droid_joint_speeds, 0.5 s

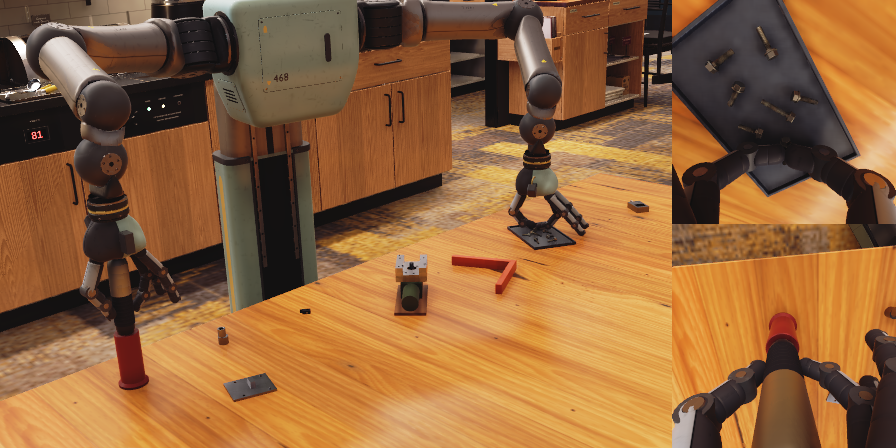R joints 109 63 -123 72 -77 13 -2, 528 -558 135, 0 0 -100, -17 99 0, 25, tips 0 -23 144, 23 78 145, 0 20 146, -23 78 145. L joints 88 74 -115 110 -64 -10 160, 407 417 5, 0 0 -100, -81 -58 0, 0, tips 0 10 129, 23 -102 129, 0 -6 131, -23 -102 129. Torso joints 705. Base. Camera 1766 -872 660, -82 47 -32, 51 86 -6

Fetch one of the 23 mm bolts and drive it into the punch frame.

[0.00, 0.00, 0.00, 0.00, 0.00, 0.00, 0.00, 0.92, 0.000, 0.000, 0.000, 0.000, 0.000, 0.000, 0.000, 0.000, 0.000, 0.000, 0.000, 0.000, 0.00, 0.00, 0.00, 0.00, 0.00, 0.00, 0.00, 1.00, 0.000, 0.000, -0.002, 0.000, 0.017, 0.013, 0.000, 0.008, -0.005, 0.000, 0.019, 0.015, 0.000, 0.000, 0.000, 0.000]
